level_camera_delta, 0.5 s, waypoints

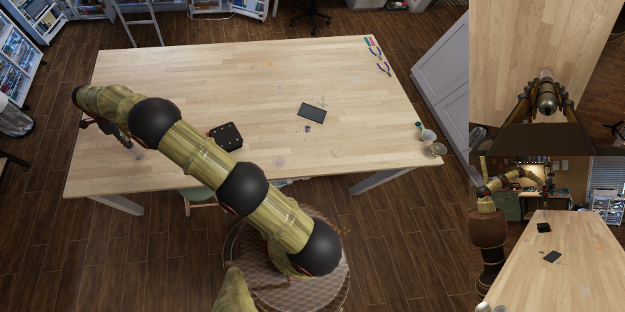R -479 825 453, 0 100 -2, 39 -2 -92, 32. Base. Camera 986, 1 91 42, 100 -1 0

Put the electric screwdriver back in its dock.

R500505500500500500468
